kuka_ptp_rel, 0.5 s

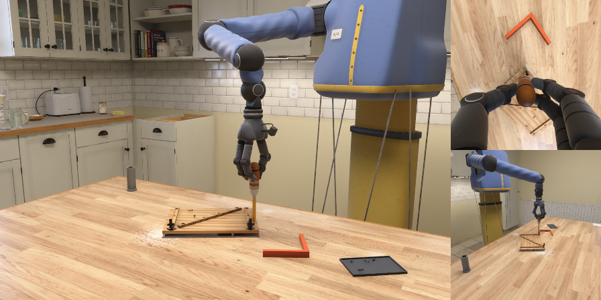R joints 82 6 -102 84 -74 -7 155, 744 157 205, 2 4 -100, 98 21 3, 18, tips 0 -25 175, 15 18 176, -15 13 176. Torso joints 910. Base. Camera 1505 1152 523, -54 -82 -19, -83 55 0

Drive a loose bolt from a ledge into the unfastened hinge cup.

PTP_REL {A1 -0.38, A2 -0.05, A3 -0.18, A4 -0.34, A5 0.31, A6 -0.26, A7 -0.30}
GRIP(3.2)
